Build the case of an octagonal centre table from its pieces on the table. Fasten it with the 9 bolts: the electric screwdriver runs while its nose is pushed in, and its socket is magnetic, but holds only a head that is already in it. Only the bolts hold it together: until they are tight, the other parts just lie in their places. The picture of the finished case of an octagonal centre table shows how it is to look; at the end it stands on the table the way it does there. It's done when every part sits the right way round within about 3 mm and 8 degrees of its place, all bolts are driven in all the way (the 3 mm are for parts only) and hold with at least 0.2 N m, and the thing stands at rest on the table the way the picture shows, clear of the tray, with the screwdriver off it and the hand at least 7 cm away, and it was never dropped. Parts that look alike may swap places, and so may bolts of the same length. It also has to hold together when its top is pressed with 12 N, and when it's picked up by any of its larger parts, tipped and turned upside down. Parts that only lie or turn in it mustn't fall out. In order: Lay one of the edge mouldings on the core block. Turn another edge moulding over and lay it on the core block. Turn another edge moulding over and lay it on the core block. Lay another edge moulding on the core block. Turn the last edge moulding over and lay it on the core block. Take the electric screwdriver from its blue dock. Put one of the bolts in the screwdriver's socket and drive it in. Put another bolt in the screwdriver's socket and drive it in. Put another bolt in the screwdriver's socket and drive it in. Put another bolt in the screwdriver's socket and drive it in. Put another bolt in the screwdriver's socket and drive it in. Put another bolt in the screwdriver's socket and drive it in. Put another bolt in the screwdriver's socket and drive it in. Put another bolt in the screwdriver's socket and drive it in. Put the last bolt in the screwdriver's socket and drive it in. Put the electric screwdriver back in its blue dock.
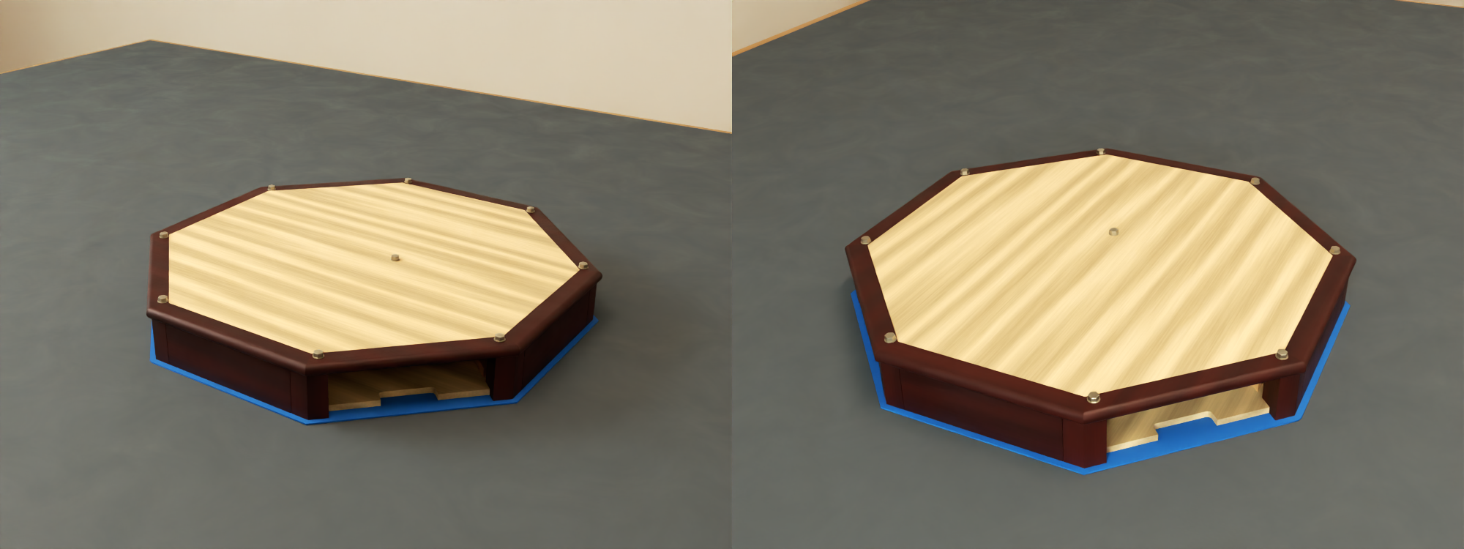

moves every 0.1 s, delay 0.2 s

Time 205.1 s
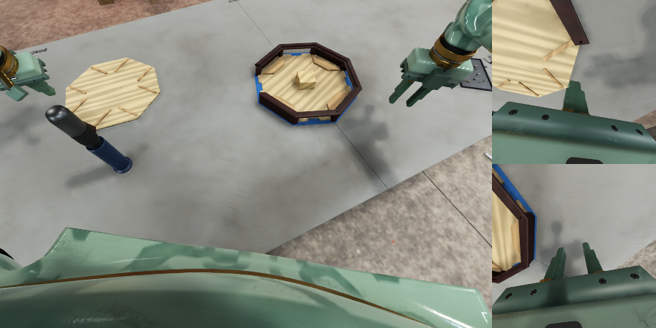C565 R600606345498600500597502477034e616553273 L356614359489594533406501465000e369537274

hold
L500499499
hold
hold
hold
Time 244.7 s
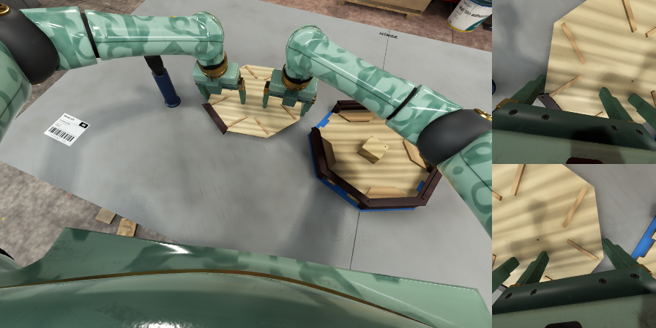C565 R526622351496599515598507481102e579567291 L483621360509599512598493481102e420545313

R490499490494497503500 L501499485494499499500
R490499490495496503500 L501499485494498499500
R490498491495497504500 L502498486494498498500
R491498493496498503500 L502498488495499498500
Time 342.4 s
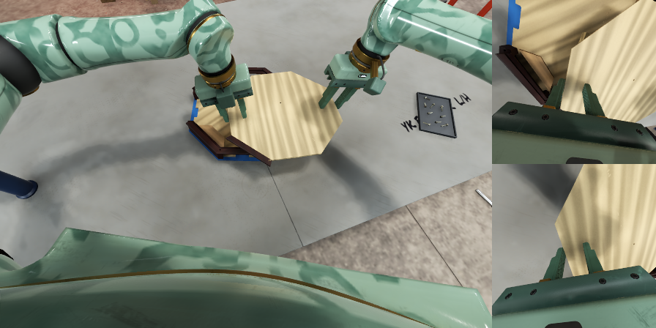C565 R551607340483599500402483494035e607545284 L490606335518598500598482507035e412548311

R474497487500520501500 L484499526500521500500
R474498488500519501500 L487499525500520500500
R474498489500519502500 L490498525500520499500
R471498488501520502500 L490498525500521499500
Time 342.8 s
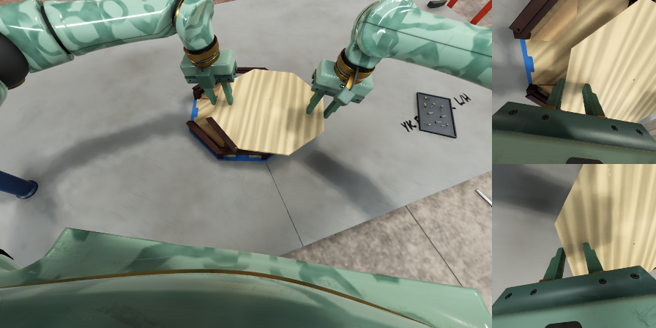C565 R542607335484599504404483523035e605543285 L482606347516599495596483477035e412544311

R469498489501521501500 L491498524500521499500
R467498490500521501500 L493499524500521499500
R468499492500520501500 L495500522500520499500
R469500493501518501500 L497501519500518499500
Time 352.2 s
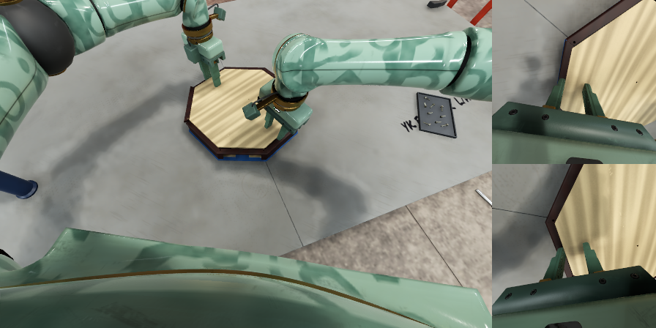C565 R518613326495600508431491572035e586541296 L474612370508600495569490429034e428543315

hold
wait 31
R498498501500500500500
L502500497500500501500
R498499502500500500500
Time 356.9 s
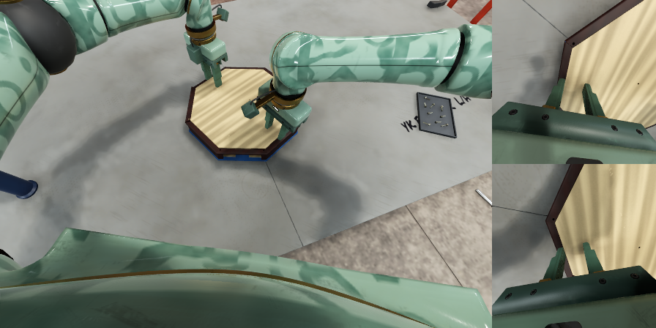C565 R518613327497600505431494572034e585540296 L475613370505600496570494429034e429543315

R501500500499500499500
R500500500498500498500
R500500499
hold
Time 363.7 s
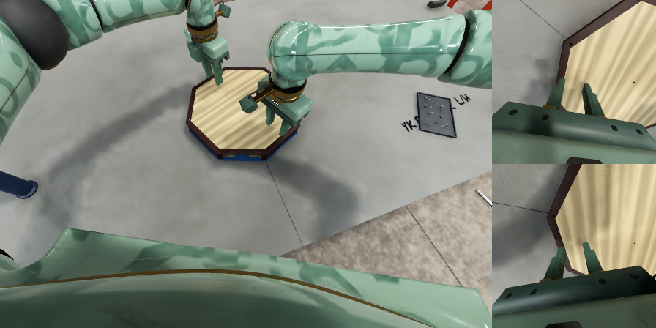C565 R519608326501600504431498572034e584535297 L476608370503600501570498429034e427539316

R500490500 L500491500
hold
hold
L500499499
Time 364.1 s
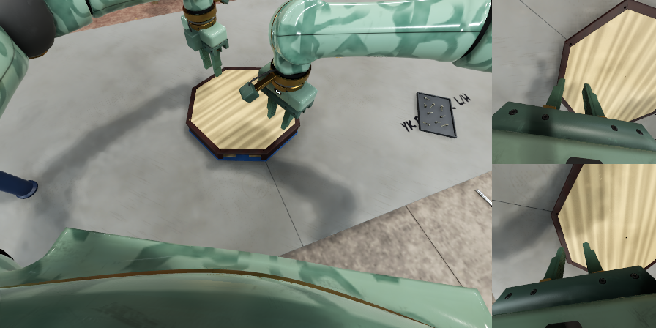C565 R519602327501600504431498572034e584532297 L476602370503600501570498428034e426536316

hold
hold
B501498501
B503493504
B506484509
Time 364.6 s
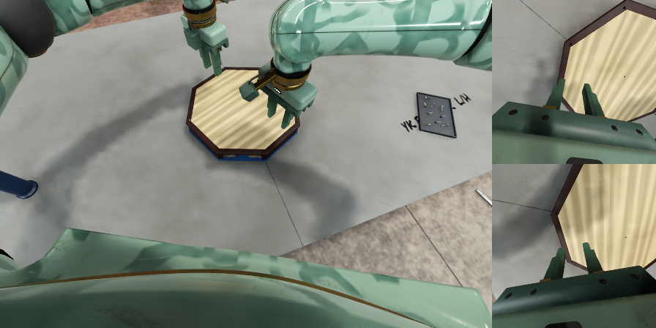C565 R519602327501600504431498572034e584532297 L476602370503600501570498429034e427536316

B509475513
B513468517
B516462521
B518456525
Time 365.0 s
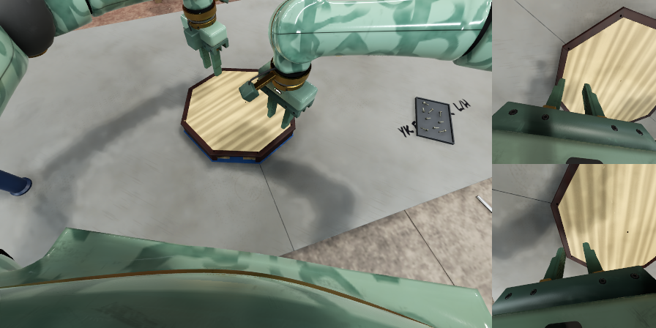C565 R519602327501600504431498572034e584532297 L476602370503600501570498428034e426536316

B519452526
B520450527
B521450527
B520451527
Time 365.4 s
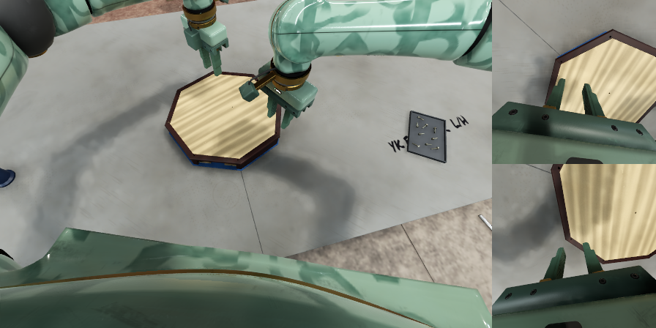C565 R519602327501600504431498572034e582532296 L476602370503600501570498429034e424536316

B518454525
B516459522
B514465519
B511472515
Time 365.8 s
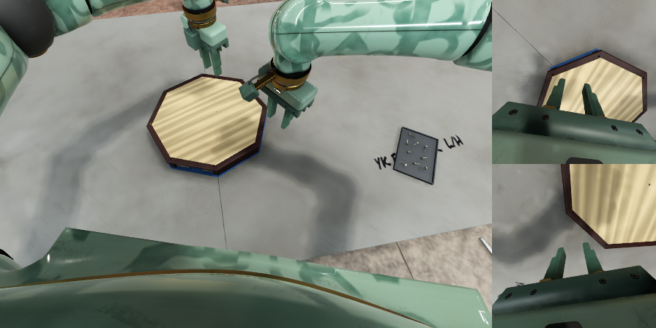C565 R519602327501600504431498572034e583532297 L476602370503600501570498429034e426536316

B508481510
B504490505
hold
hold
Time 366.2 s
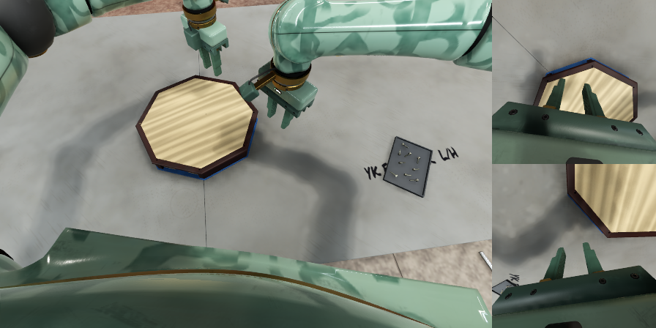C565 R519602327501600504431498572034e583532297 L476602370503600501570498429034e426536315

hold
hold
hold
hold
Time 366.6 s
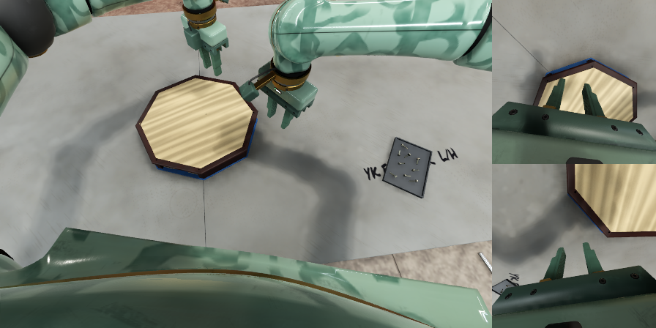C565 R519602327501600504431498572034e584532297 L476602370503600501570498429034e426536316

hold
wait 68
B499507504
B496519511
B493531518
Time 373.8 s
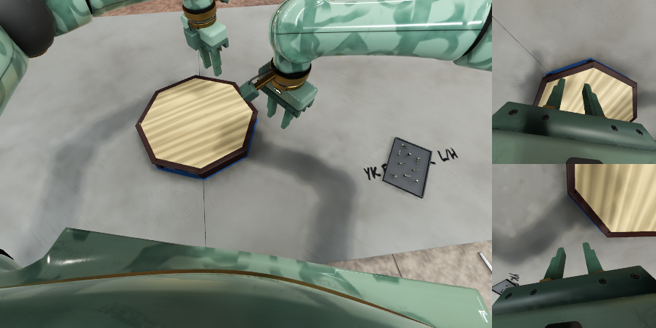C565 R519602327501600504431498572034e584532297 L476602370503600501570498429034e426536316

B491540524
B491545527
B491544527
B491540524
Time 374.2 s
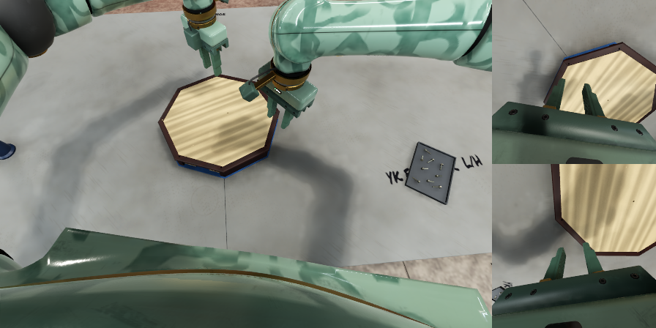C565 R519602327501600504431498572034e580532298 L476602370503600501570498429034e423536315

B493532519
B496520512
B498510506
B499512507
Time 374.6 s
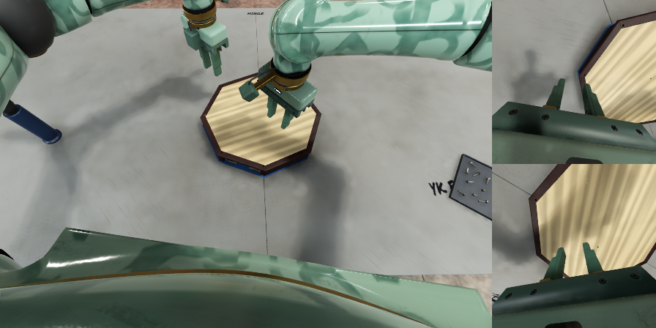C565 R519602327501600504431498572034e584532297 L476602370504600501570498429034e427536316

B498524514
B497537521
B496545527
B496547528
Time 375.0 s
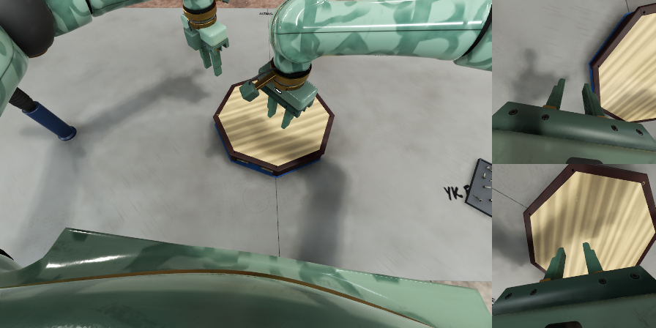C565 R518602327501600504431498572034e579532298 L476602370503600501570498429034e422536315

B497544526
B497537522
B498526515
B499512507
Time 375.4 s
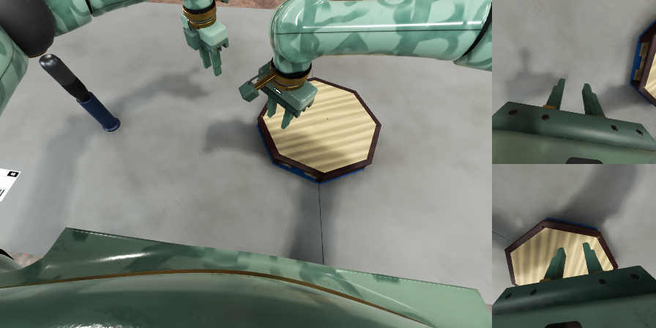C565 R519602327501600504431498572034e582532298 L476602370503600501570498429034e424536315

hold
hold
hold
hold
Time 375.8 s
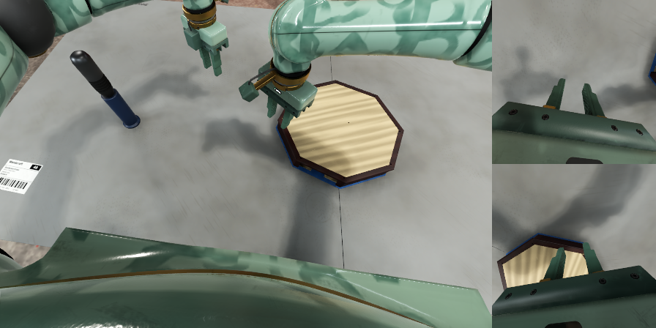C565 R519602327501600504431498572034e583532297 L476602370503600501570498428034e426536316

hold
hold
hold
hold
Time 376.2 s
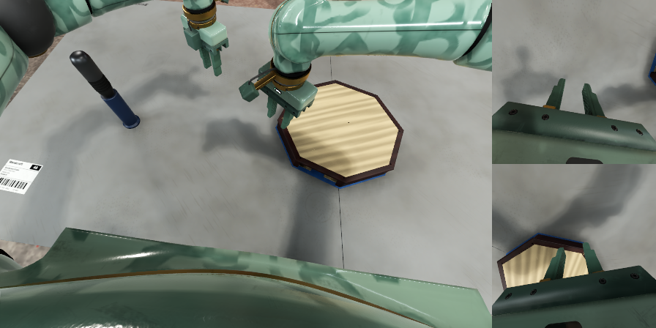C565 R519602327501600504431498572034e584532297 L476602370503600501570498429034e426536316

hold
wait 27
L500499499500500500528
R506499498 L496495498
R515498497 L490488495
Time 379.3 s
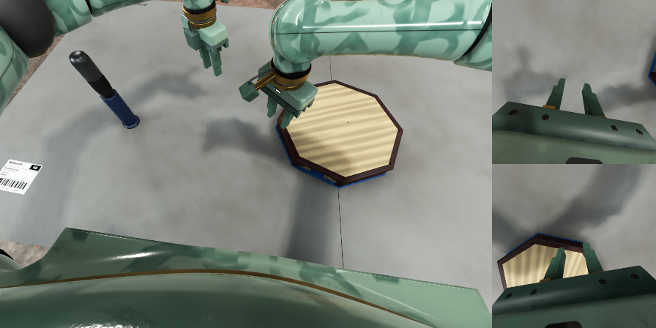C565 R519602327501600504431498572034e584532297 L476602370503600501570498429035e426536316

R529497496 L482477491
R542497494 L475468488500500501500
R548497493 L471464486
R548498493 L470464485
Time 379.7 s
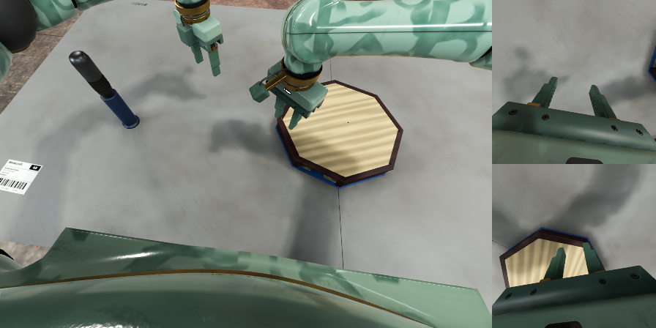C565 R528602326501600504431498572034e594531293 L470595367503600501570498429062e417531313

R549498492 L469463485
R552498492 L468461485499500501500
R553497492 L467461484
R553497492 L466463483499500501500
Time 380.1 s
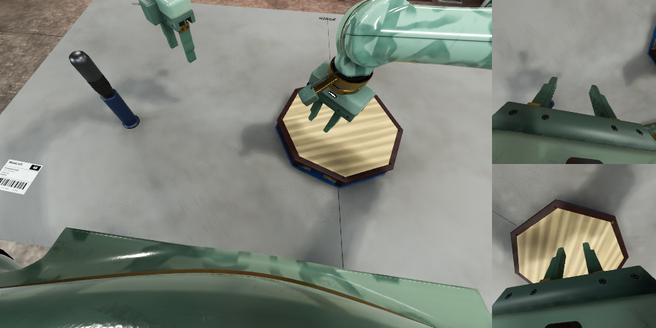C565 R549601323501600504431497572034e611531281 L457580361502600501570499429062e404522307

R553497492 L462471481
R552497492 L459480480499500501500
R547497493 L457489480
R539497495 L457494480500500501500
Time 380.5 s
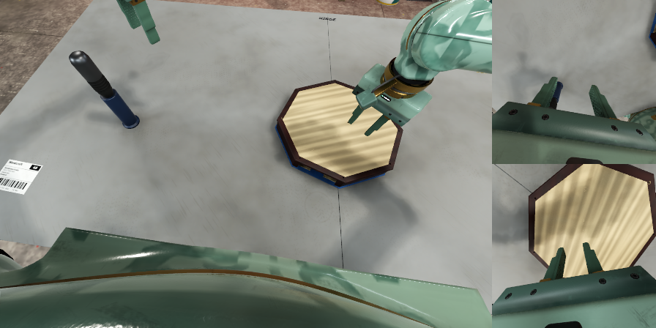C565 R572600320500600504431497572034e624532266 L442566354501600501570500429062e391516298

R526498496 L456497479
R513499498 L456497479499500502500
R505499499 L464497482
L476498488
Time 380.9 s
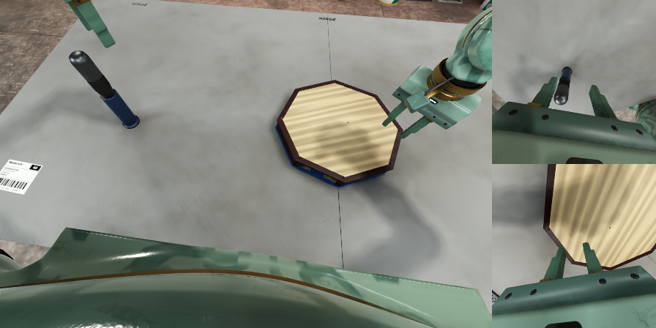C565 R586599318501600504431497572034e629532258 L424564345501600501570501429062e379517286

L487499493
L495499497
hold
hold
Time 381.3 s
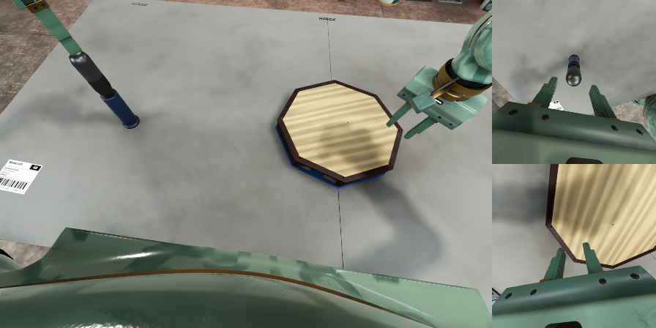C565 R587599318501600504431498572034e629532258 L415563341499600501570501429062e375518281

hold
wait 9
L500502499
L500508500
L500516500
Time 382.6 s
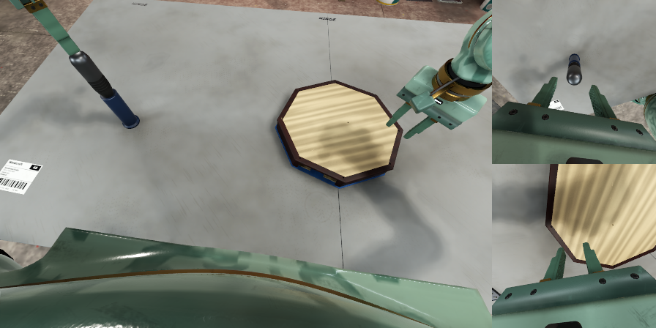C565 R587599318501600504431498572034e629532258 L415563341499600500570501429062e375518281

L501524500
L501528500
L500529500
L500528499
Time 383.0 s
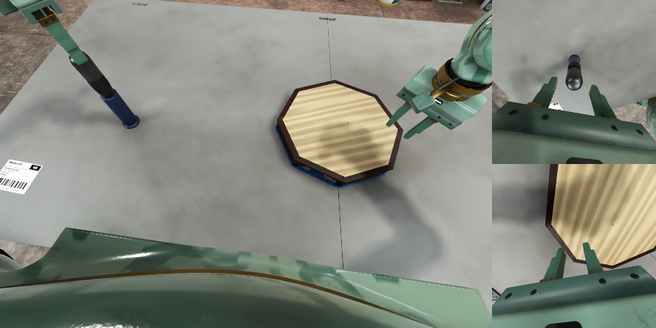C565 R587599318501600504431498572034e629532258 L415571341499600500570501429062e375522281

L500525499
L500520499
L500516500
L500512500
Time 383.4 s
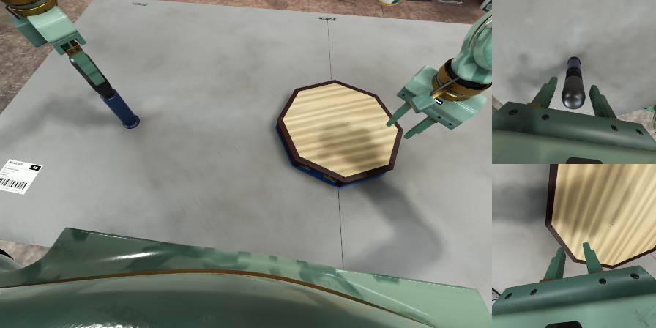C565 R587599318501600504431498572034e629532258 L415583341499600500570501429062e374526281

hold
hold
L500499499500500500460
L500499499500500500460
